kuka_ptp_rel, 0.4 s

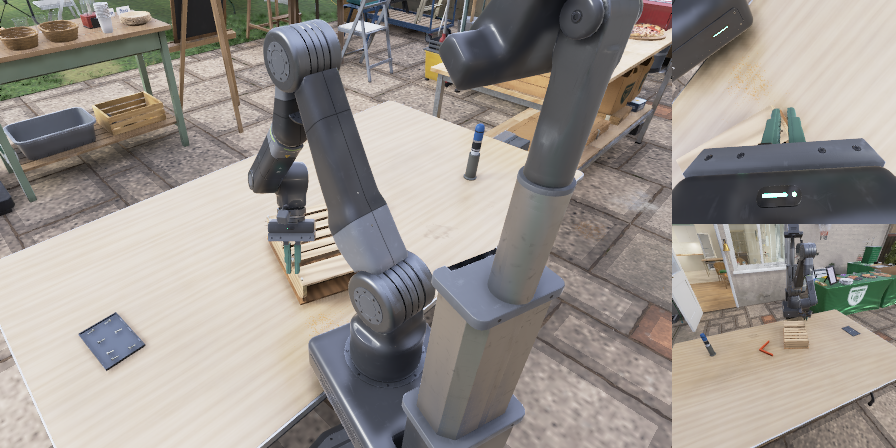R joints -13 41 103 19 59 -151, 372 74 878, -40 20 -89, 48 88 -2, 10. Torso joints 473. Base. Camera -409 348 1645, 71 -36 -61, -45 -89 0

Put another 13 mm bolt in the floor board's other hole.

PTP_REL {A1 -14.95, A2 -4.80, A3 1.25, A4 -3.71, A5 -9.36, A6 20.89}
GRIP(9.8)
